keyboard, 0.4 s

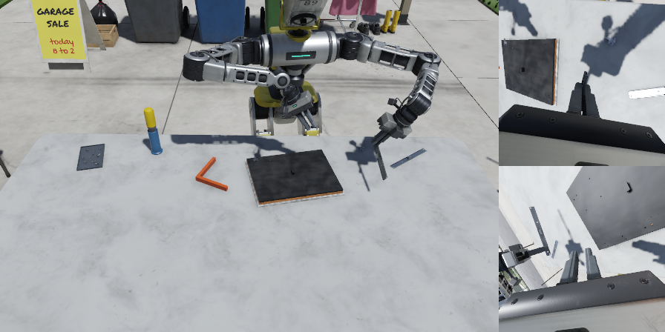R 227 796 1126, 57 81 -17, -79 59 17, 14. L 473 856 1103, -46 88 14, 89 45 5, 4. Base. Camera 978, 0 66 75, 100 0 0

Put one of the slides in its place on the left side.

R> d57 f7 s5 i1 e3 l6 L> a75 r9 w47 k4 e11 j14 x4
